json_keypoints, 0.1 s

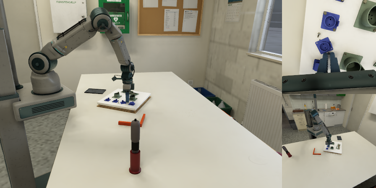R 513 -132 49, 0 0 -100, 66 75 0, 6. Base. Camera -253 -1186 569, 60 72 -34, 77 -64 2
{"arm": {"points": [512.8, -132.4, 169.3, 504.1, -141.7, 49.3, 521.5, -122.1, 49.4]}, "base": [0.0, 0.0, 0.000]}

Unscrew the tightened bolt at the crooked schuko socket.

{"arm": {"points": [514.8, -129.6, 169.3, 510.8, -141.6, 49.3, 518.2, -116.6, 49.4]}}
